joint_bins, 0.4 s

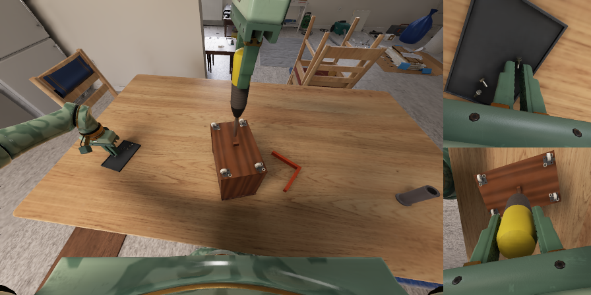R joints 128 20 -90 92 -99 116 -62, 441 -37 411, -1 9 -100, 99 13 0, 37. L joints 73 57 -84 65 -121 83 162, 524 474 22, -1 1 -100, 5 100 1, 8. Torso joints 296. Base. Head 0 54. Camera 157 0 562, 59 0 -81, 0 -100 0

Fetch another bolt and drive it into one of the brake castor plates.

128 128 128 127 128 128 128 0 124 125 129 123 129 124 128 21 128 128 128 128 128 128
